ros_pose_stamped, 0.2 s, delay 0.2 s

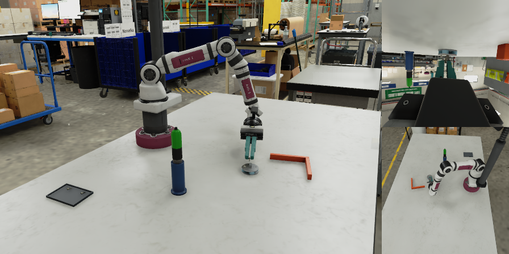R 424 -32 41, 28 -90 -35, 96 28 3, 6. Camera 748 -943 504, -49 80 -35, 86 51 -3
pose: {position: {x: 0.4240, y: -0.0319, z: 0.0414}, orientation: {x: 0.498, y: 0.653, z: -0.331, w: 0.465}}
gripper: {position: 0.0061}

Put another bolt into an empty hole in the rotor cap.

pose: {position: {x: 0.4254, y: -0.0420, z: 0.0386}, orientation: {x: 0.496, y: 0.648, z: -0.335, w: 0.472}}
gripper: {position: 0.0001}
